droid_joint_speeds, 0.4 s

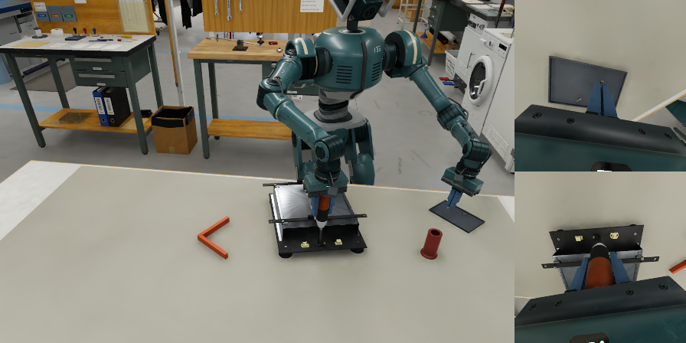R joints 88 36 -100 55 -84 83 19, 587 -319 157, -6 0 -100, 0 -100 0, 34. L joints 45 23 -42 71 50 -92 137, 538 182 41, 0 -15 -99, -94 -32 4, 2. Torso joints 411. Base. Camera 1366 -694 822, -82 19 -53, 24 97 -2

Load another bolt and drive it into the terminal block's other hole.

[0.00, 0.00, 0.00, 0.00, 0.00, 0.00, 0.00, 1.00, -0.19, -0.25, 0.46, -0.14, 0.69, 0.37, -0.65, 1.00, 0.000, 0.000, 0.000, 0.000]
